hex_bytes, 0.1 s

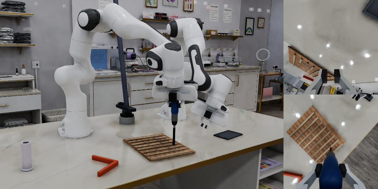R 155 273 1293, 10 94 33, 96 0 -28, 34. L 343 429 1505, -38 92 -9, 84 31 -44, 14. Camera 509, 0 17 98, 100 -1 0

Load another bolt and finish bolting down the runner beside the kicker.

800800800800800800FED86B8277FA7AB8599DFD41
